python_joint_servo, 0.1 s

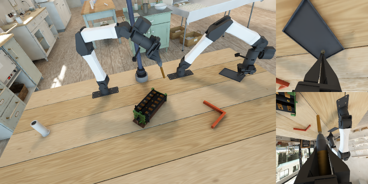R joints 72 -7 94 41 89 0, 180 78 260, 23 77 -60, -96 29 0, 30. L joints -61 31 86 64 80 -84, 238 653 27, 14 -9 -99, 40 92 -2, 3. Camera 820 -147 682, -70 9 -70, 23 97 -11
right.servo_j([1.258, -0.128, 1.634, 0.708, 1.555, -0.009])
right.gripper.move(0.030)
left.servo_j([-1.065, 0.536, 1.497, 1.114, 1.404, -1.470])
left.gripper.move(0.003)

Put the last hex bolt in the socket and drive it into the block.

right.gripper.move(0.025)
left.servo_j([-1.012, 0.511, 1.500, 1.157, 1.375, -1.378])
left.gripper.move(0.000)
